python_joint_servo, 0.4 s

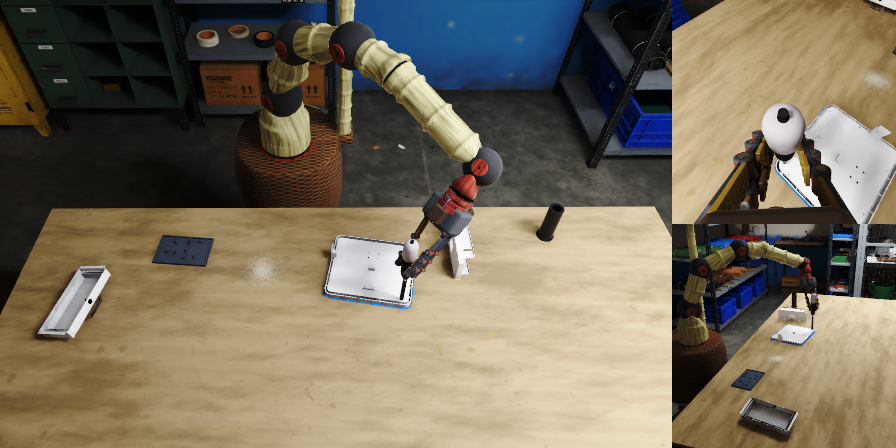R joints -43 22 37 52 -39 79 108, 641 336 925, 35 -52 -78, -81 -58 3, 29. Torso joints 40. Base. Camera 1373 171 1893, -66 0 -75, 0 100 0
arm.servo_j([-0.751, 0.385, 0.649, 0.910, -0.673, 1.373, 1.887])
arm.gripper.move(0.029)
torso.move(0.040)
base.move(0.000, 0.000, 0.000)

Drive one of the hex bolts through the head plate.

arm.servo_j([-0.758, 0.381, 0.654, 0.912, -0.676, 1.365, 1.902])
arm.gripper.move(0.000)
